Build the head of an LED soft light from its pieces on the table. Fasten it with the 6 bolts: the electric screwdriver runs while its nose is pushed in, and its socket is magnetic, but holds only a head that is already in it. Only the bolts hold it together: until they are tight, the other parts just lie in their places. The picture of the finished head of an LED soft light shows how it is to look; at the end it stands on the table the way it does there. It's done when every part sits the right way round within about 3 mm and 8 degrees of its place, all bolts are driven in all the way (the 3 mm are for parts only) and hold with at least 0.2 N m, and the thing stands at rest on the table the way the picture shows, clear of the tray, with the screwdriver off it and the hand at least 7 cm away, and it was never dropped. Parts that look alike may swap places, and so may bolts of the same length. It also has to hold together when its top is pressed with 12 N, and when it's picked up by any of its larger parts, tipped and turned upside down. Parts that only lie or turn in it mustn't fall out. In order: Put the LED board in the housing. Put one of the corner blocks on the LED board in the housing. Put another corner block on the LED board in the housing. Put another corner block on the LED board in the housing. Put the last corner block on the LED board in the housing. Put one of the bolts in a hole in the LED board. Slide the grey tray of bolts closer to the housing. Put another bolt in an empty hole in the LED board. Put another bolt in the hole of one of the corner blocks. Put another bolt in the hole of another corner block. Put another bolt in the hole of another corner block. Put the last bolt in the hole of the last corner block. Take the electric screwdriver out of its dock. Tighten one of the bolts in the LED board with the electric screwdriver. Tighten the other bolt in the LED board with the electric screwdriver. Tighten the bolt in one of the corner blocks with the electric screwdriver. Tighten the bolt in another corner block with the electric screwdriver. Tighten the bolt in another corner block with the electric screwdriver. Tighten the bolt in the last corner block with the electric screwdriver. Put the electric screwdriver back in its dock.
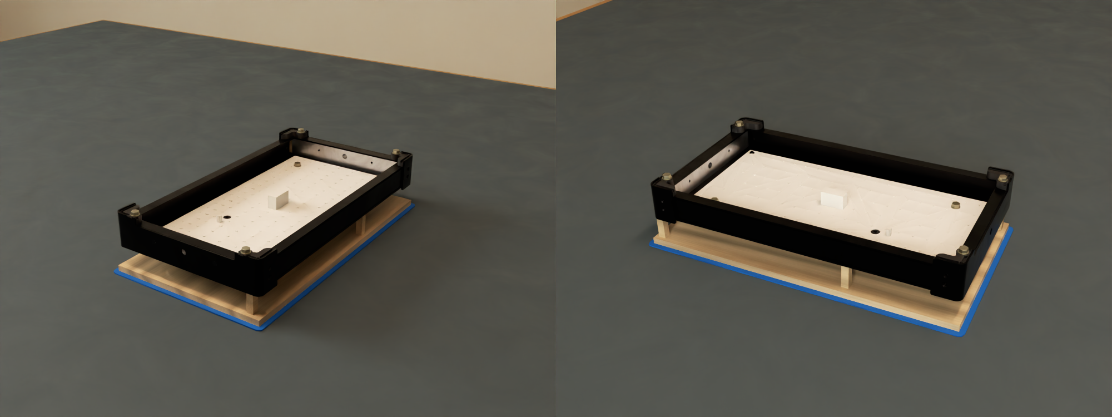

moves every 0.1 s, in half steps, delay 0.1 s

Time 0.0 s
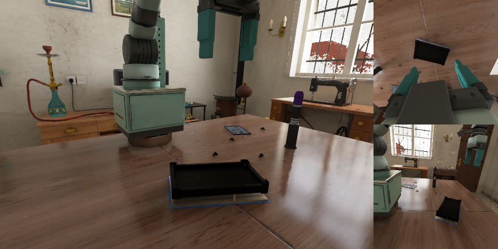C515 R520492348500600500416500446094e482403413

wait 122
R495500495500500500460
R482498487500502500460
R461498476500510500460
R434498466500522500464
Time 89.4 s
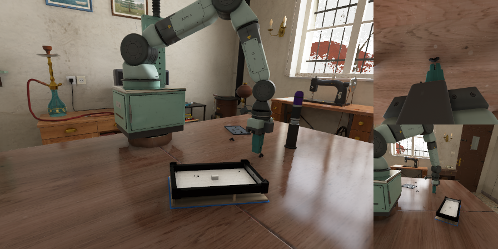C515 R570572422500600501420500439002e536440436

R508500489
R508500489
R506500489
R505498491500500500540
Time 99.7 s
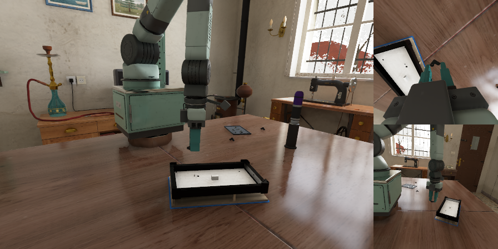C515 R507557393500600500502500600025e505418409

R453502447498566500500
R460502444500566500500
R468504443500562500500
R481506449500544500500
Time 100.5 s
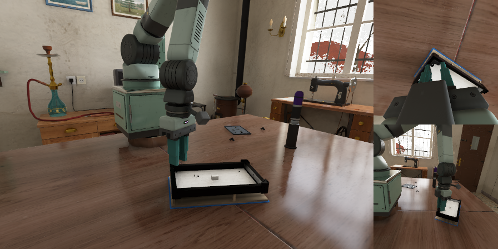C515 R496559374500600501562500578025e506425403

R500504500
hold
hold
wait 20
R500502500500500498500
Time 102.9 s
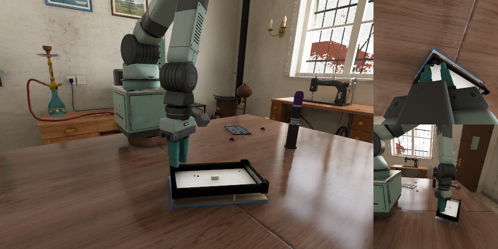C515 R496560374500600500562500579025e506425402

R500506498500502498500
R500508498
R500510500
R500508500
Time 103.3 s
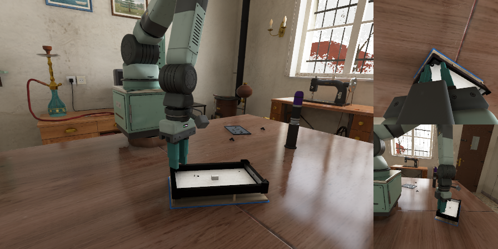C515 R496561374501600500562499578025e505426400

R500506500
R500504500
R500504500
hold
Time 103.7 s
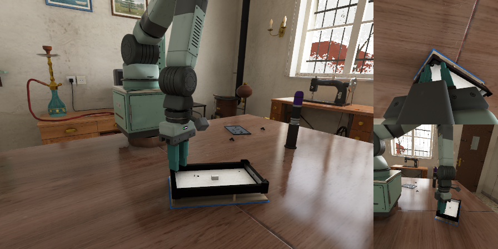C515 R496563374501600500562499578025e504427399

R500502500
hold
hold
R500502500
hold
R500500500
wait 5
R500500500500500500507
hold
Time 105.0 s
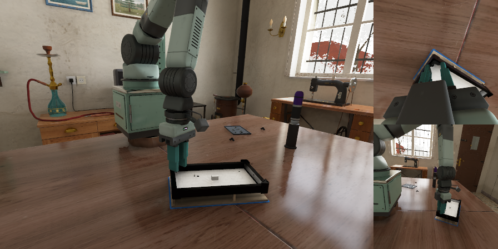C515 R496563374501600500562499578025e504427399

hold
hold
hold
R502500498500498500500
R505500497500494500500
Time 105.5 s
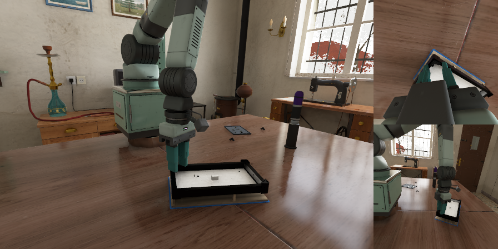C515 R496563374501600500562499578032e504427399

R505498495500490500500
R507498495500490500500
R507498495500490500500
R507498495500490500500
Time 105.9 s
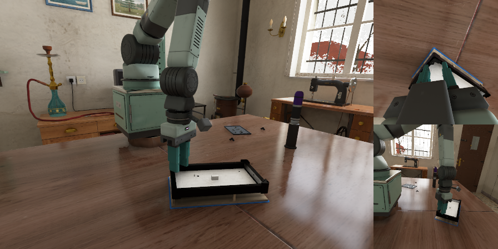C515 R497563373501600501558499582032e505427399

R503498496500492500500
hold
R500500500
R502500500500500500477
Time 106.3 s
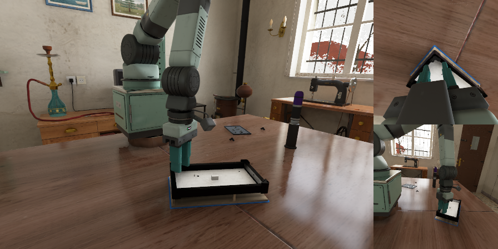C515 R498563372500600501553499585032e506428400

hold
hold
hold
hold
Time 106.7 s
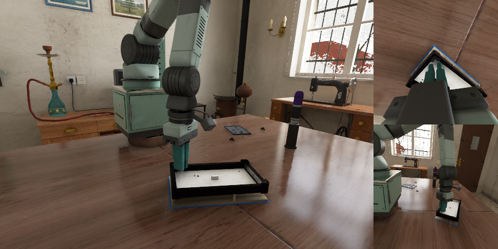C515 R498563372500600501553499585009e506428400

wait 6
R498500500
R496500501
R493500503
R493500505
R493500507
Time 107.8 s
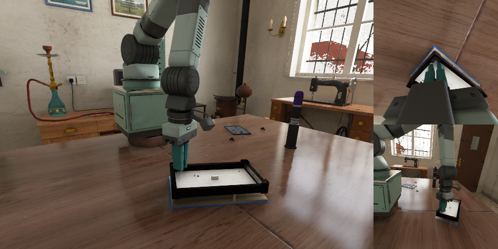C515 R498563373500600501553499585009e505427399

R493500507
R493500505
hold
hold
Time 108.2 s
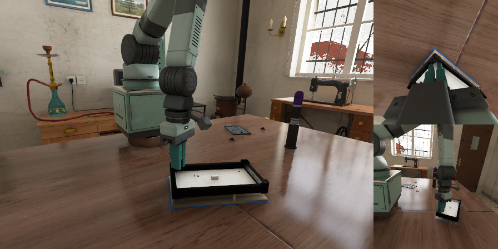C515 R496563374501600500553499585009e503427399

R500500500
hold
hold
hold
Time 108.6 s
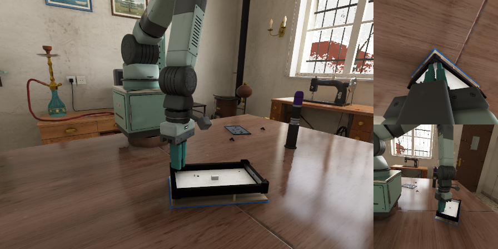C515 R496562374501600500553499585009e504427399

hold
hold
R502500498
R505498497
R505494497500500500535
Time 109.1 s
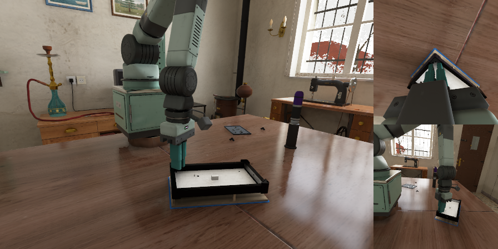C515 R497562373500600501553499585009e504427399

R505486497
R502482498
R500480500
R500484500
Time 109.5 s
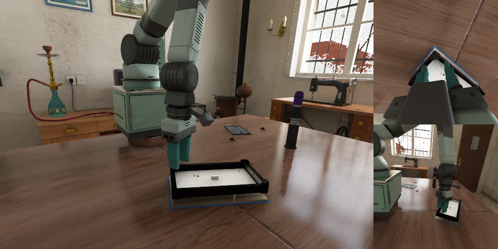C515 R497560373500600501554499584044e505425401

hold
hold
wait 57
R502498502
R508492513
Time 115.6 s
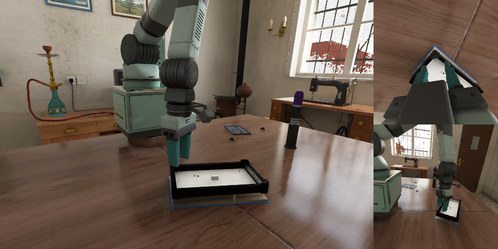C515 R497558373500600501553499585044e506424403

R520486529500498500500
R537482554500494500500
R552480574500488500512
R560482588500484500500
